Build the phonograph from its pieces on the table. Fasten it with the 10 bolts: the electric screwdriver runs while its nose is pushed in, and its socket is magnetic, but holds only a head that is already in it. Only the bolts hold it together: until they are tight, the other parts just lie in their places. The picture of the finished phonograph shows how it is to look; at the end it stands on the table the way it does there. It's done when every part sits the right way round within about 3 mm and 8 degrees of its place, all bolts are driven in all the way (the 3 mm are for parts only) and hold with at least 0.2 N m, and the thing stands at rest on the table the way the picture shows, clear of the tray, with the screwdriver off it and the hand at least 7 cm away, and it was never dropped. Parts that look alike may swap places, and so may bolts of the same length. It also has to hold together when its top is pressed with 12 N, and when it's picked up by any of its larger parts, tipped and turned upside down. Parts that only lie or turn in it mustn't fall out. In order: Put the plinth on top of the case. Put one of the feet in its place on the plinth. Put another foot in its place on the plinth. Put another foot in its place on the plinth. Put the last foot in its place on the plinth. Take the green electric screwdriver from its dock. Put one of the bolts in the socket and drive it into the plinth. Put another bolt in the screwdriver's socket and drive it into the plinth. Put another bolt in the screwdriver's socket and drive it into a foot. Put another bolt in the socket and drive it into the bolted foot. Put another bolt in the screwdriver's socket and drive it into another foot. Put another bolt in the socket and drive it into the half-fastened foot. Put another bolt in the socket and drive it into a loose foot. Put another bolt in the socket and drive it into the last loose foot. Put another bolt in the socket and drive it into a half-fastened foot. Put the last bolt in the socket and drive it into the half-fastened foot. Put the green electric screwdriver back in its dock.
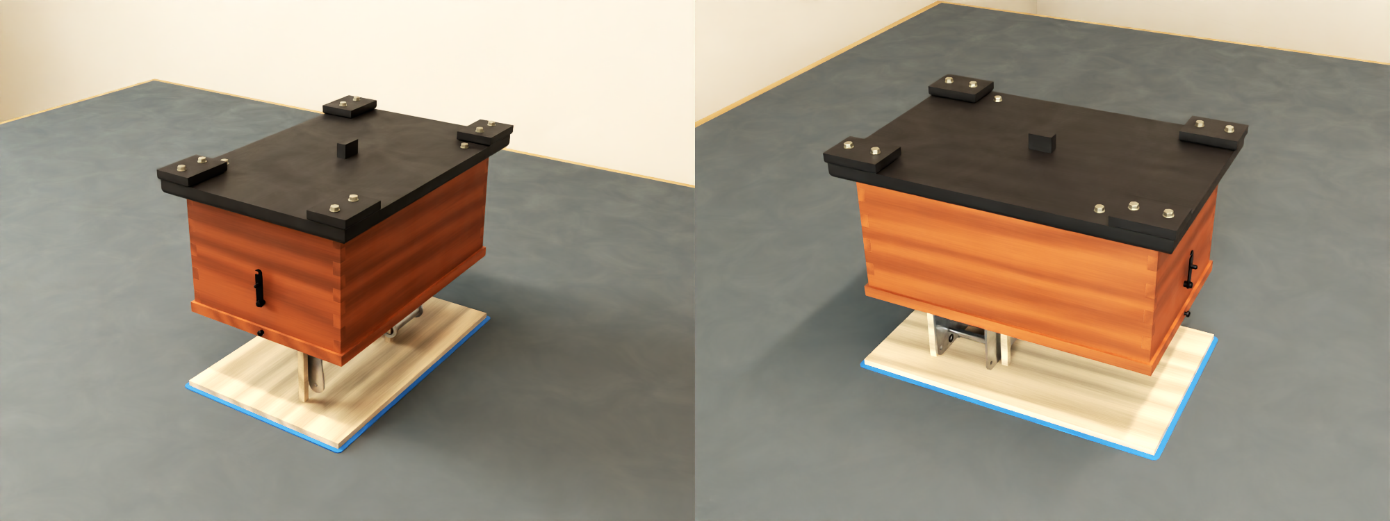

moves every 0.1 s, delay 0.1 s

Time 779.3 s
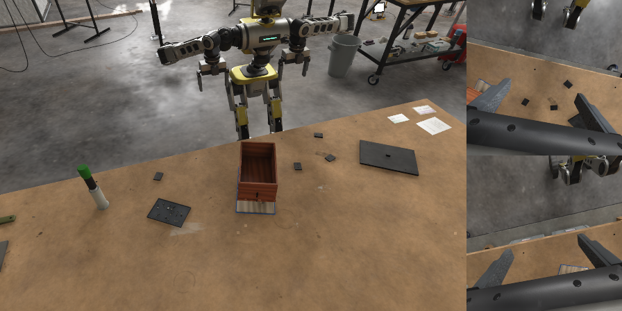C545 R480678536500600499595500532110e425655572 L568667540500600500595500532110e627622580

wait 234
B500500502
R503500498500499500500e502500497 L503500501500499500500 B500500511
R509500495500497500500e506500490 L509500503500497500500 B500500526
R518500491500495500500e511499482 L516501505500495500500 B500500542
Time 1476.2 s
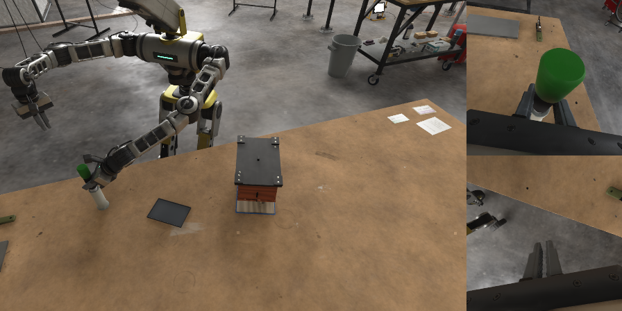C545 R321679465500600500437500423008e318639536 L364709420421561496494500600031e458663473

hold
hold
L506496500
L514490501
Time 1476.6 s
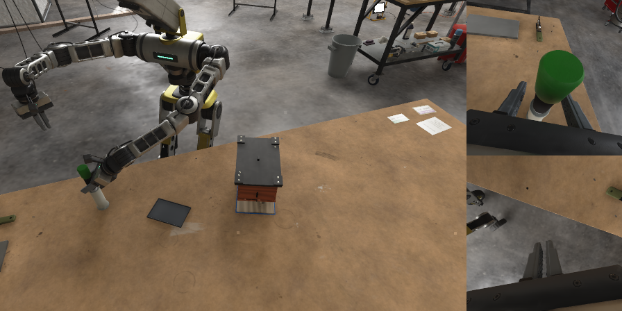C545 R321679465500600500437500423008e318639536 L364709420421561496494499600060e458663473

L522483501
L528479502
L532476503
L532475503
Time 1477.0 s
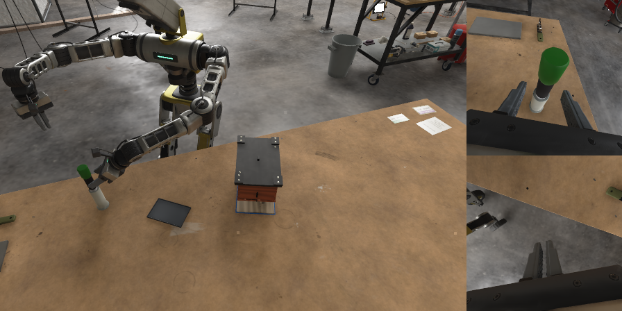C545 R321679465500600500437500423008e318639536 L375701421421561495494500600060e473661468

L527479502
L521485501
L512491501
L504496500
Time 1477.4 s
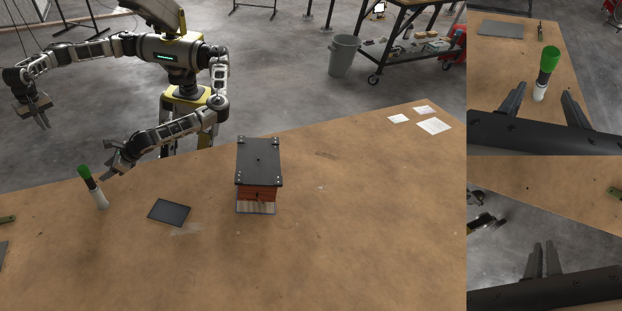C545 R321679465500600500437500423008e318639536 L386693421421561495494500600060e487657466

hold
hold
L500500500
hold
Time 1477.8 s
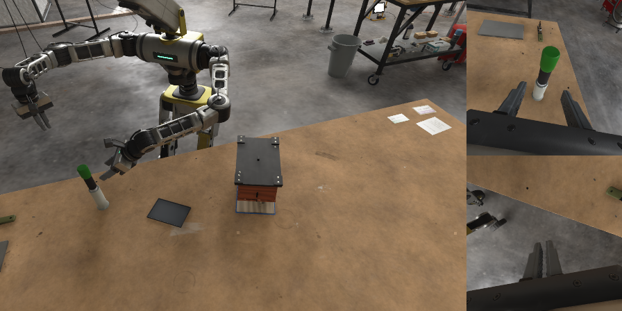C545 R321679465500600500437500423008e318639536 L386692421421561495494500600060e488656466

hold
hold
hold
hold
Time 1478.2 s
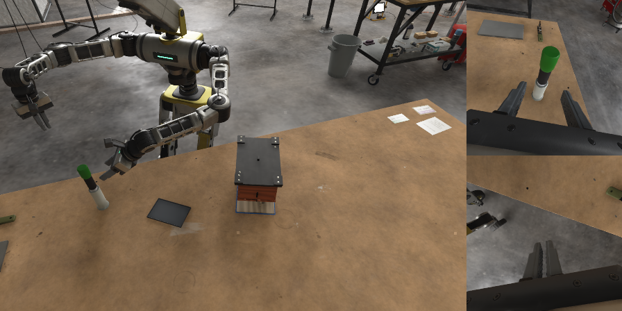C545 R321679465500600500437500423008e318639536 L386692421421561495494500600060e488656466

hold
hold
hold
hold
